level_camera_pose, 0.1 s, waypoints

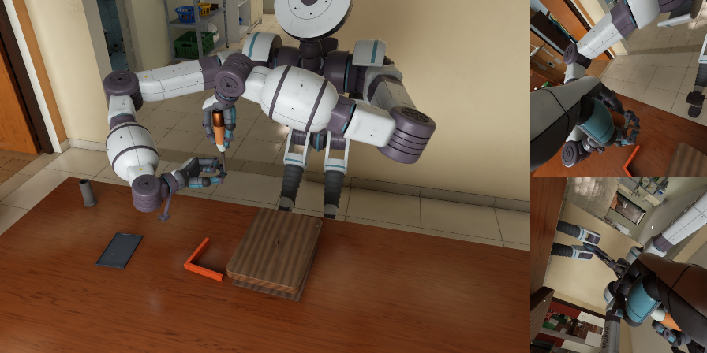R -132 728 1102, 100 4 6, -6 -10 99, 0, tips 26 49 133, 28 67 136, 9 55 83. L -138 611 1099, 0 100 -7, 64 -6 -77, 24, tips 21 -34 153, 34 -78 154, 9 -79 154. Base. Camera 971, -1 56 83, 100 2 0
R467682526600504506494490599000t500500500i500500500m500500500 L466653525500600493564494423024t500500500i500500500m500500500 B500500500

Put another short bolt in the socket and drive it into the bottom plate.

Rt498502499i501496498 L466652525500600493564495423010t503475493i498511496m500510496
